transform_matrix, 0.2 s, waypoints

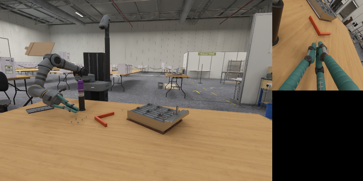R 621 246 807, 1 93 -36, 11 36 93, 10. Base. Camera 1300 749 1086, -96 -18 -19, -19 98 2
matrix: -0.994 0.111 0.009 0.621 0.049 0.357 0.933 0.246 0.100 0.927 -0.360 0.807; gripper: 0.010
base: 0.000 0.000 0.000

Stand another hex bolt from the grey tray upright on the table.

matrix: -0.999 0.035 0.013 0.624 0.022 0.294 0.956 0.263 0.030 0.955 -0.294 0.805; gripper: 0.008
